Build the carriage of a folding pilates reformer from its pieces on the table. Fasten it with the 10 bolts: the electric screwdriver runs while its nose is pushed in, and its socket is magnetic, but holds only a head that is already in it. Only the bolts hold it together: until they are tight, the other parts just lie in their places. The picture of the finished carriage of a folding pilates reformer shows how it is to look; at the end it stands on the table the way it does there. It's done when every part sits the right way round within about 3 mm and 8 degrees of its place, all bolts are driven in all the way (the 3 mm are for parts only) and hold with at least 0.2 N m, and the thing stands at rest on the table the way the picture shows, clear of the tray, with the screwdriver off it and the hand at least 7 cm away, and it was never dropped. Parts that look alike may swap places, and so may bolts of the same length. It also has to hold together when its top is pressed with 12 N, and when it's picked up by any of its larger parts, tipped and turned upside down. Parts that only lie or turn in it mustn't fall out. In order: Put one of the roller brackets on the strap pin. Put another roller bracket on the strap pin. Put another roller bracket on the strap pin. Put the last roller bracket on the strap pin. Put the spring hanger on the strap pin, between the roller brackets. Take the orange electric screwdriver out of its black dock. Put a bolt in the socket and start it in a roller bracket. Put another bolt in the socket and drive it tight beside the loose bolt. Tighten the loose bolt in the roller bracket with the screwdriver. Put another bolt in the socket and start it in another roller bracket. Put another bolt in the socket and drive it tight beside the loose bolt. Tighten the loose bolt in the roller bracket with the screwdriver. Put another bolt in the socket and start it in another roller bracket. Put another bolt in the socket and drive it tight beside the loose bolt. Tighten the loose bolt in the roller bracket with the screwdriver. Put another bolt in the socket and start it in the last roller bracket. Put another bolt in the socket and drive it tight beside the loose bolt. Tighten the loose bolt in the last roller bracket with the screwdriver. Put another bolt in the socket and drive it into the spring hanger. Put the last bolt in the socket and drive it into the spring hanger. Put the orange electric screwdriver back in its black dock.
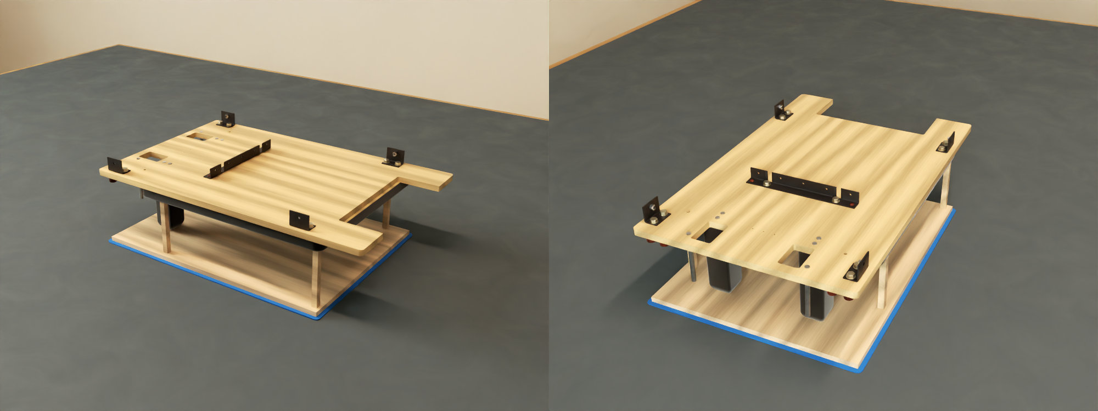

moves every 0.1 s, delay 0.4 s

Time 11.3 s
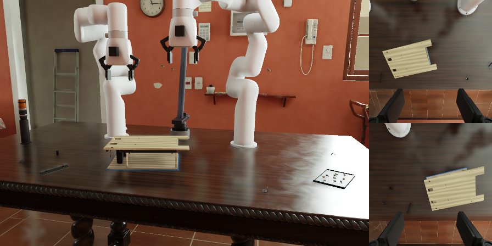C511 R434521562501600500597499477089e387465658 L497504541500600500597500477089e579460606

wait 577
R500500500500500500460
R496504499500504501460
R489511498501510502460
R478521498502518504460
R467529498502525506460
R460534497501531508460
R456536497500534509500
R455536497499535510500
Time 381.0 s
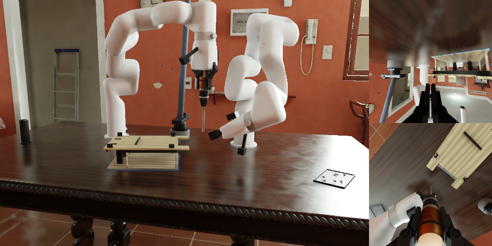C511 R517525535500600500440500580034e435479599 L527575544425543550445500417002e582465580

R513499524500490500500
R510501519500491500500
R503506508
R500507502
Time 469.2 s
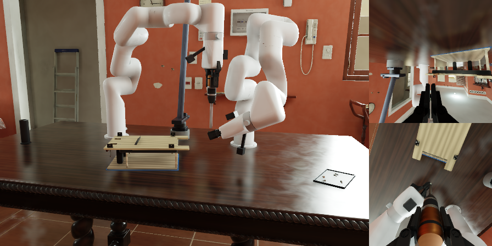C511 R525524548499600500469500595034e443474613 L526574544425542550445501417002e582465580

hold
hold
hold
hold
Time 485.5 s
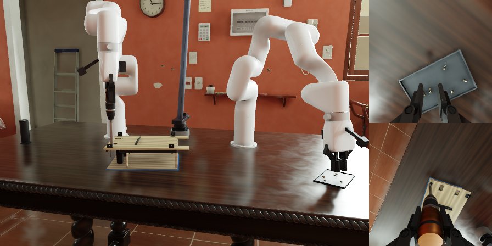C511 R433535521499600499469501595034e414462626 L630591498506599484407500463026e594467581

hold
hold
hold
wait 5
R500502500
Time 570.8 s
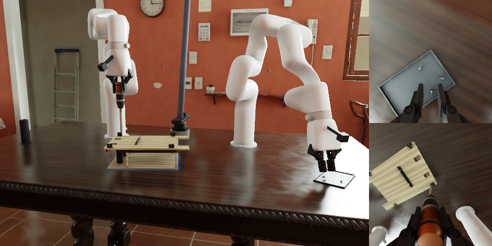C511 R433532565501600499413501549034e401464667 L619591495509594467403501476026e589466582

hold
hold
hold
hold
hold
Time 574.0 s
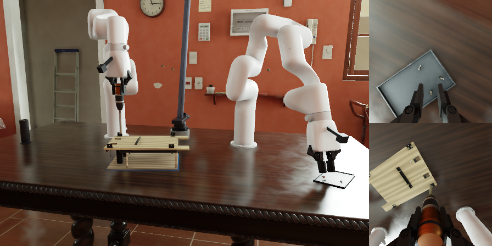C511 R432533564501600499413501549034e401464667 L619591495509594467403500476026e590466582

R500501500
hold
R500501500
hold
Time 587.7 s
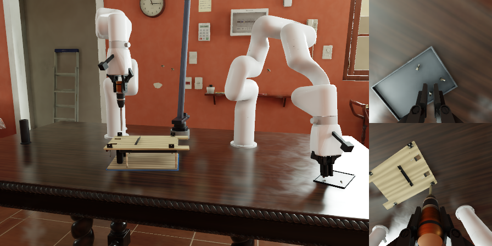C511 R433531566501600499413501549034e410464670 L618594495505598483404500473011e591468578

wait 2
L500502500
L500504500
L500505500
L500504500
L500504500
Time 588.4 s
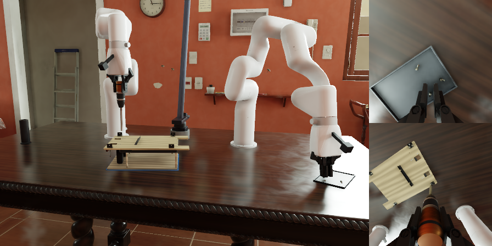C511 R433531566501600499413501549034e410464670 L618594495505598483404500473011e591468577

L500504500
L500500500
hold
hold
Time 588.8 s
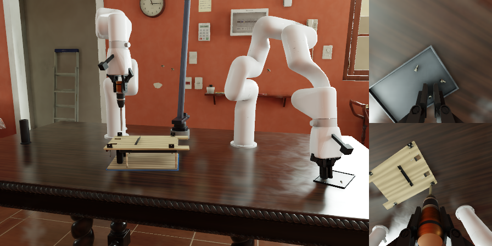C511 R433531566501600499413501549034e410464670 L618596494505598483404500473011e592468576

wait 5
L500500501500500500495
L500500501500500500495
L500500500500500500489
hold
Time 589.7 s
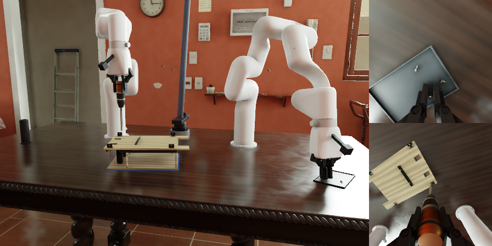C511 R433531566501600499413501549034e410464670 L618596494505598483404500473011e592468576

hold
hold
hold
hold
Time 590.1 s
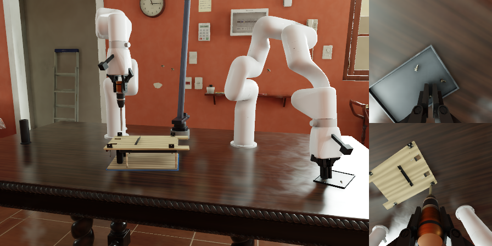C511 R433531566501600499413501549034e410464670 L618596495505598483404500473006e591468576

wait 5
L500498501
L500493501
L503491500
L508492497
L513497497
L515501497
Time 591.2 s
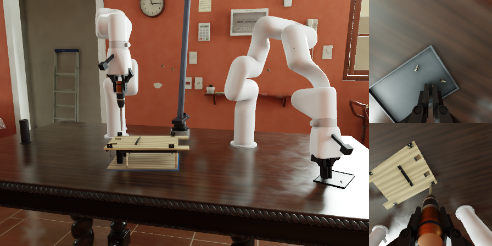C511 R433531566501600499413501549034e410464670 L618595495505598483404500473006e591468577

L512505499
L507507500
L501505499
hold
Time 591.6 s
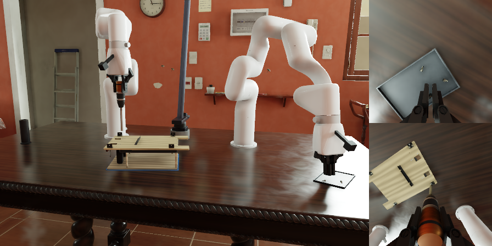C511 R433531566501600499413501549034e410464670 L622593494505598483404500474006e592468577

hold
hold
hold
hold
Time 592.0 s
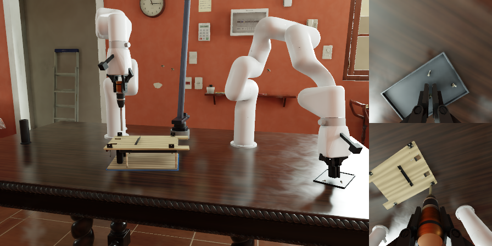C511 R433531566501600499413501549034e410464670 L624595494505599483404500473006e594469576

L501501499
L501502499
L500503499
L500503500
hold
L500500500
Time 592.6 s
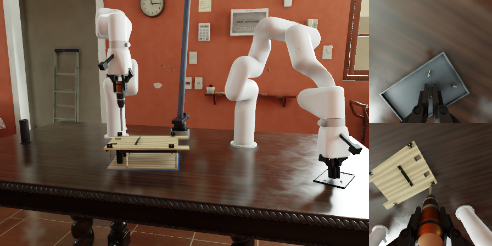C511 R433531566501600499413501549034e410464670 L624596493505598483404500473006e594470576

hold
hold
hold
hold
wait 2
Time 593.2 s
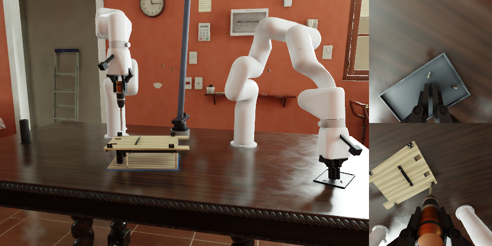C511 R433531566501600499413501549034e410464670 L624596493505598483404500473006e594470575

L500500501500500500515
L500500501500500500506
hold
hold
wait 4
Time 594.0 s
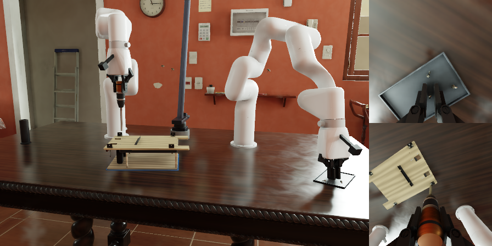C511 R433531566501600499413501549034e410464670 L624596493505598483404500473012e594470575

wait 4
L500499500
L501493500500499500500
L501486499500498500514
L501486499500493501500
L500492500501486503500
L500497502502476505500
L500497501503468505500
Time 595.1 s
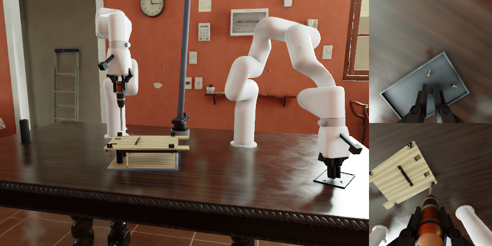C511 R433531566501600499413501549034e410464670 L625593493505598483404500472012e593469577

L499499502503463505500
L498500502503461505500
L499501504503459505500
L499500503504459504500
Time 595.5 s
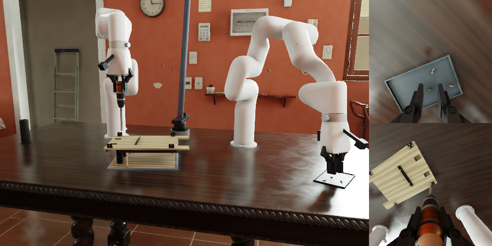C511 R433531566501600499413501549034e410464670 L625591494504599487418496443026e591468577

L499500503504458503500
L498499503504458503500
L499500503504459502500
L500500503504459501500
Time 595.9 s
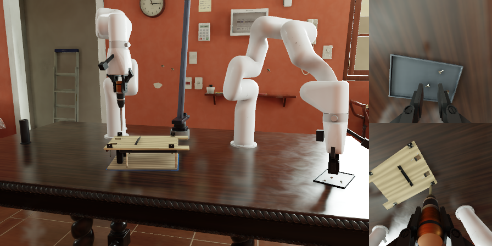C511 R433531566501600499413501549034e410464670 L624591495503600494463495407026e588468575

L498500503505459500500
L500499503505458499500e499502496
L499500503505458499500
L499501503505458499500
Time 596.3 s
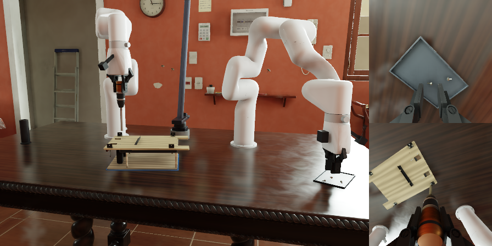C511 R433531566501600499413501549034e410464670 L624591496501600501522501402026e586469572

L498499501504459498500
L500499503505459497500
L500500503505462496500
L500501503505466496500
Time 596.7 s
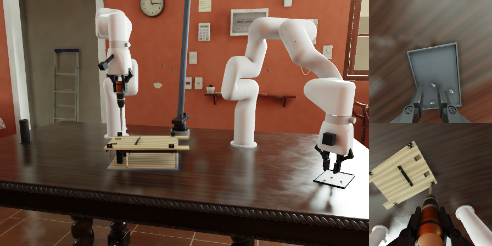C511 R433531566501600499413501549034e410464670 L624591497500600508573506432026e585470570

L500500502504471496500
L500499502503477497500
L499500501502484498500
L500500502502489499500
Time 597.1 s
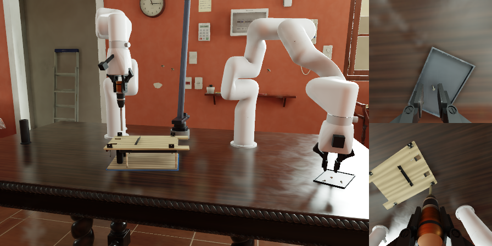C511 R433531566501600499413501549034e410464670 L624591498499599514598504482026e583471568

L500500501501494499500
hold
hold
hold
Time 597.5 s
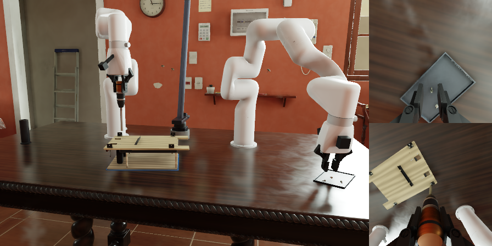C511 R433531566501600499413501549034e410464670 L624591499498598517600501508026e582471566

hold
hold
hold
hold
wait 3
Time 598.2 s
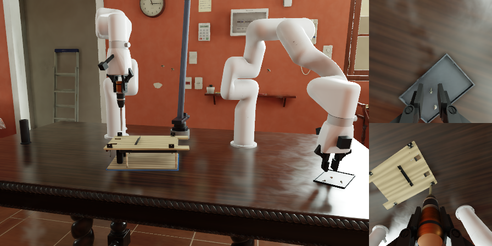C511 R433531566501600499413501549034e410464670 L624591499498598517600500510026e582471566

hold
L500501500500500500483
L501504500
L501507500
L501509500
L501507499
L500505500
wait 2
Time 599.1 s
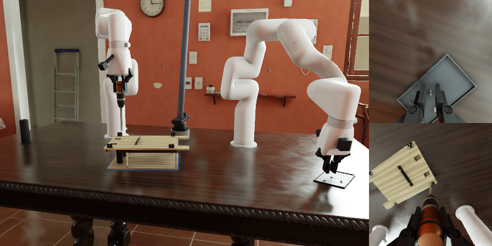C511 R433531566501600499413501549034e410464670 L624593499498598517600500510008e582472565

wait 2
L500501500
L500502500
L500504500
L500504500
L500505500
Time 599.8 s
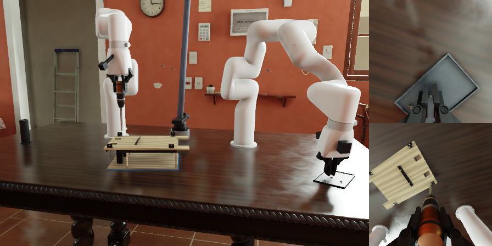C511 R433531566501600499413501549034e410464670 L624594499498598517600500510008e583473564

L501504500
L501504501
L500500501
hold
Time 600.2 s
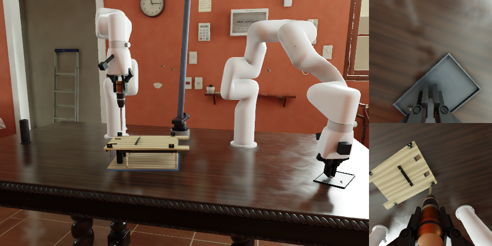C511 R433531566501600499413501549034e410464670 L624596499498598517600500510008e583473563

hold
hold
hold
hold
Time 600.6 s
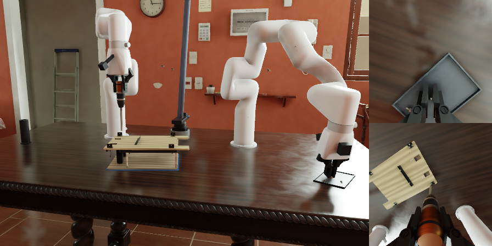C511 R433531566501600499413501549034e410464670 L624596499498598517600500510008e583473563

hold
hold
L500501500500500500495
hold
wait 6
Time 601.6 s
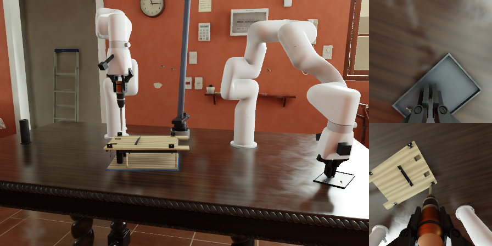C511 R433531566501600499413501549034e410464670 L624596499498599517600500510002e583473563

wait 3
R500498500 L500499500
R503494499 L500491499
R507489497500501500500 L499481499500501501500
R515491494500502500500 L493474500500505503500
R523496490500503500500 L483476507502511506500
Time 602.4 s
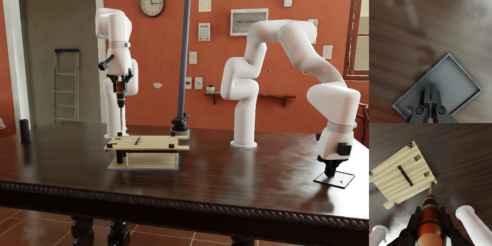C511 R433531566501600499413501549034e410464670 L624596499498598517600500510002e583473563

R534498486500505500500 L470484514503519512500
R542496484500506500500 L461491519503525517500
R548497483500507500500 L453496524502529521500
R549497483500507500500 L448496524500531523500
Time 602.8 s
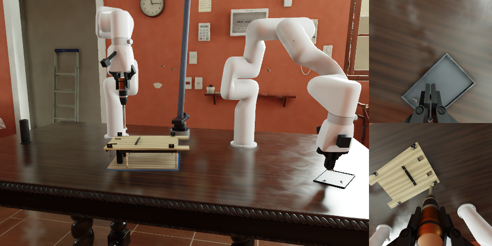C511 R439528563501600499414501552034e411463666 L621587500495598518600505502002e581470569

R550495482499507500500 L448494525499531524500
R552495482499507499500 L445493526497532526500
R552498483500507500500 L444491525495531527500
R554499482500507500500 L443491526494530527500
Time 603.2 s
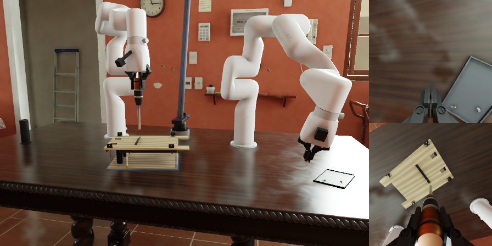C511 R457527556500600499420500560034e414460653 L603584509478594526588531464002e580467575

R554499482500507500500 L444490524492528528500
R552497481499507499500 L445490523490527529500
R549496481499507499500 L447492523489526529500
R549496483500506499500 L446494523487525529500
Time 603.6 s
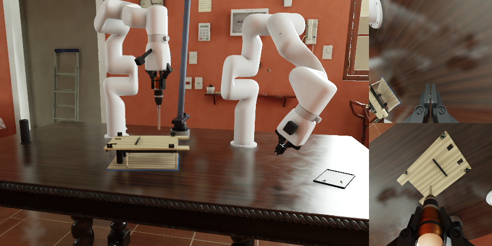C511 R479526548500600500427500568034e418460635 L580581521459584536548553430002e578464580

R545497485500506500500 L445495523486523530500
R539498487499506500500 L445495523485521531500
R532498489499505500500 L449495522485518529500
R525496491499503499500 L456496521486515526500
